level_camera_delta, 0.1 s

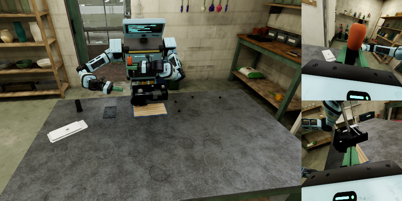R -221 638 1146, 98 16 -6, -6 2 -100, 2. L -154 456 1142, -100 0 0, 0 0 100, 29. Base. Camera 1593, 0 54 84, 100 0 0

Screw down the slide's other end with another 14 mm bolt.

R501491501499500499498 L459498503500504500471 B500500500
